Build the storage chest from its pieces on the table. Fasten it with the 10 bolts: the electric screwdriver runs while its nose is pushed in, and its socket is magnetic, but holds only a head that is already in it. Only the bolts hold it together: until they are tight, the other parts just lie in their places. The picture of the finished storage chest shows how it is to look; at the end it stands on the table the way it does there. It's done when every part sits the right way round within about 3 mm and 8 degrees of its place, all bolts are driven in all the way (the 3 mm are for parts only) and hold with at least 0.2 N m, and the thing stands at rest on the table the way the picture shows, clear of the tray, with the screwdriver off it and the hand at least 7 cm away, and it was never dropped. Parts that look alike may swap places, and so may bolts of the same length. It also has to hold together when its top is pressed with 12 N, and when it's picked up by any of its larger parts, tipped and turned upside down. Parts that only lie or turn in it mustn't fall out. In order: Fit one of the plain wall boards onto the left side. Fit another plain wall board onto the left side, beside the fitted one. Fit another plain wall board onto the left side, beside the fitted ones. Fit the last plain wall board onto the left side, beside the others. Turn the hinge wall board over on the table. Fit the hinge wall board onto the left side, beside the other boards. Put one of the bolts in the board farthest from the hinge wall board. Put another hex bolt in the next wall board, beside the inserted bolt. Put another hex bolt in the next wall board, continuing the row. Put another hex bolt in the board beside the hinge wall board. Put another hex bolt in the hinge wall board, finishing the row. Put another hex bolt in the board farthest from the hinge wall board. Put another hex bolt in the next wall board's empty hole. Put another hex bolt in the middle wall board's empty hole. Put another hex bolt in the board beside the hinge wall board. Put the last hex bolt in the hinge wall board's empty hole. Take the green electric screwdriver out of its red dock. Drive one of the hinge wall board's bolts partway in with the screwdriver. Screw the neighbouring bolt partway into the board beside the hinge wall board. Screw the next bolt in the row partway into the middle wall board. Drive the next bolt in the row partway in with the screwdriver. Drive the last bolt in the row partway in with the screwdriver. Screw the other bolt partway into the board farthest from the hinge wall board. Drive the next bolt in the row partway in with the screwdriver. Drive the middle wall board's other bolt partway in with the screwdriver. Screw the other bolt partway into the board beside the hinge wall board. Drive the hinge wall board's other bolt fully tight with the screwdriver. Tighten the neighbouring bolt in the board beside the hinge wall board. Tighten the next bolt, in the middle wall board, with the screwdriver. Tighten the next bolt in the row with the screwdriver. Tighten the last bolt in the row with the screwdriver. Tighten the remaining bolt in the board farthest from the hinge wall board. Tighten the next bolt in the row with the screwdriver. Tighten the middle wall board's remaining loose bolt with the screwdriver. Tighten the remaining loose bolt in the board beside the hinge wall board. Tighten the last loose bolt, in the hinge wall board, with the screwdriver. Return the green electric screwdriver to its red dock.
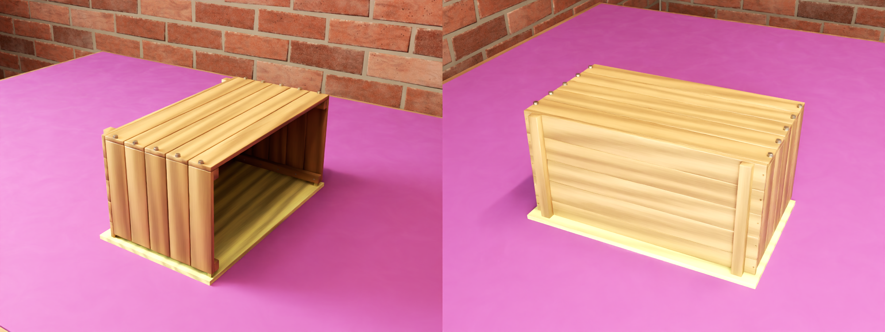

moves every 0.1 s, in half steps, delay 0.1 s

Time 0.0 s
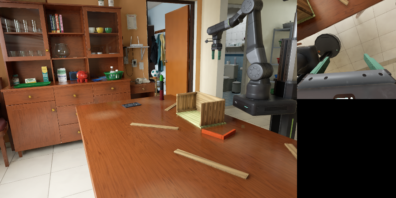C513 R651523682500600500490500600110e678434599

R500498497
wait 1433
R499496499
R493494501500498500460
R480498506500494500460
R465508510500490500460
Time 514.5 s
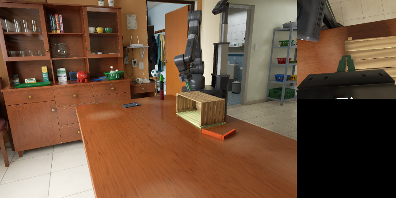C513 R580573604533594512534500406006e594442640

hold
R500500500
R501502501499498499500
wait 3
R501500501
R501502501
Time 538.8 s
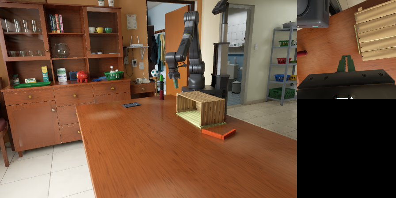C513 R561568607522596519526513404006e590442642

R556502474486490480500
R534512483490494487500
R516516493
R506516500499500499500
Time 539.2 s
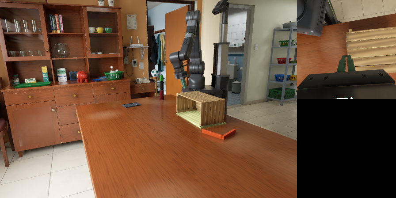C513 R571569602533594512534500406006e590443641

R503512503
hold
hold
hold
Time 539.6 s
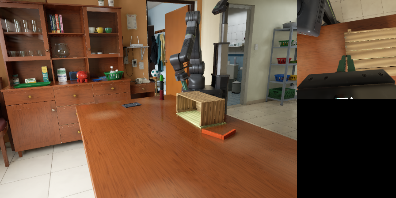C513 R572571602533594512534500406006e590443639

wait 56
R500502500
R500506500
R500506500
R501506501
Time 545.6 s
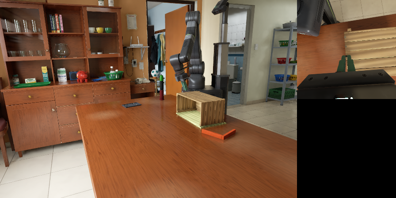C513 R572572602533594512534500406006e590444639

R501506501
hold
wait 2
R503500503
hold
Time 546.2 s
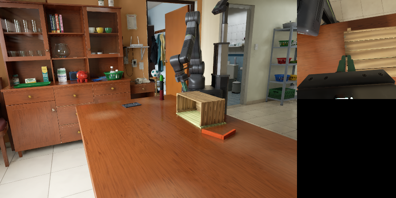C513 R572573602533594512534500406006e589444638

hold
hold
R501502501
R500502500
hold
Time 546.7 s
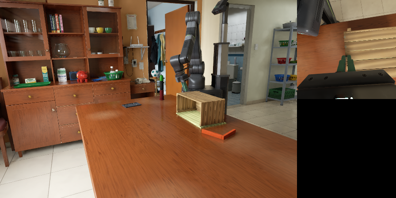C513 R572574601533594512534500406006e589445638

R500500503
R500500503
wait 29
R501500501
R501502501500500500514
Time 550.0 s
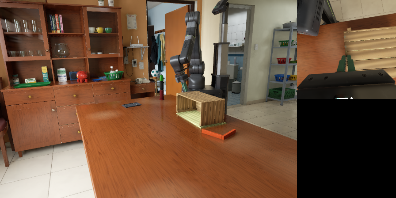C513 R572574602533594512534500406006e589445637

hold
hold
hold
hold
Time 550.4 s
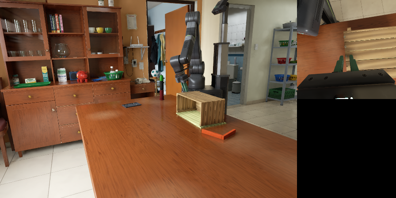C513 R572574602533594512534500406020e589445637

hold
hold
hold
hold
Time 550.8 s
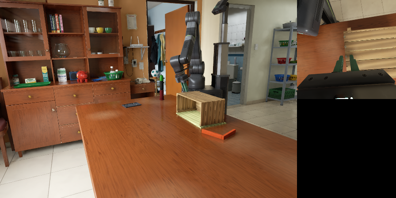C513 R572574602533594512534500406020e589445637

hold
hold
hold
hold
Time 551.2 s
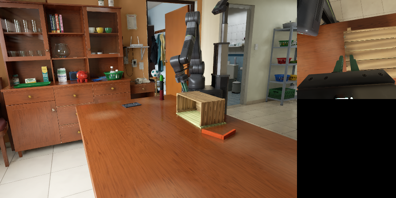C513 R572574602533594512534500406020e589445637

hold
hold
hold
hold
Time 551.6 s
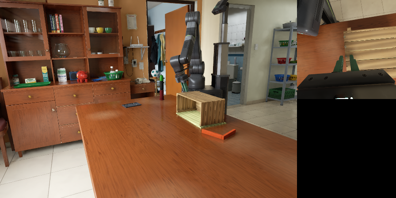C513 R572574602533594512534500406020e589445637

hold
hold
hold
hold
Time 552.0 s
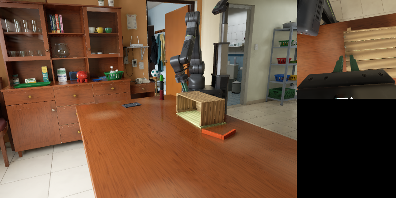C513 R572574602533594512534500406020e589445637

hold
hold
hold
hold
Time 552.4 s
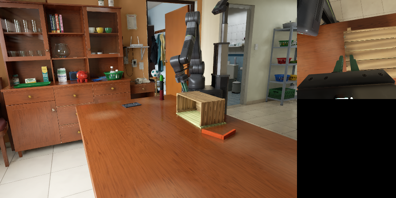C513 R572574602533594512534500406020e589445637

hold
hold
hold
hold
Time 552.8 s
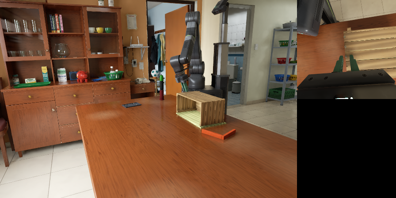C513 R572574602533594512534500406020e589445637

hold
hold
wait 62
R499494501
R500484500
